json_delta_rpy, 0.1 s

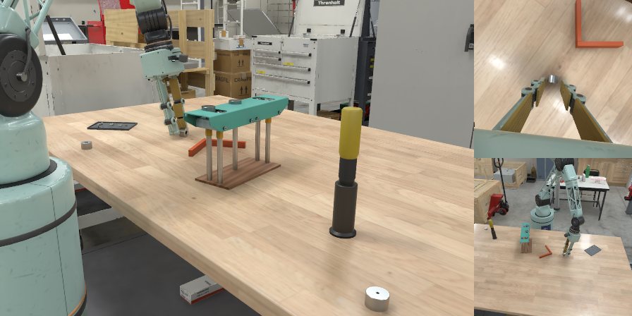R 711 -12 37, -2 -23 -97, -100 5 1, 44. Base. Camera -567 -690 371, 90 33 -30, 35 -94 0

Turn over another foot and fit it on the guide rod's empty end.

{"arm": {"position": {"x": -0.6, "y": 1.2, "z": -0.6}, "rotation": {"roll": -1.7, "pitch": 0.0, "yaw": -0.1}}}
